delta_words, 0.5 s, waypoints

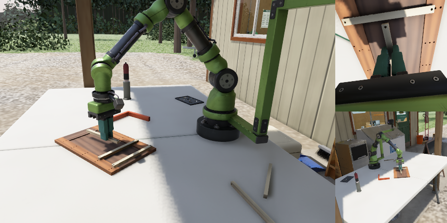R -197 338 719, 1 100 0, -58 0 -81, 10. Camera 382, 1 33 94, 100 -2 0

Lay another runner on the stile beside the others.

R left 8 near 9 cw 45 close 10
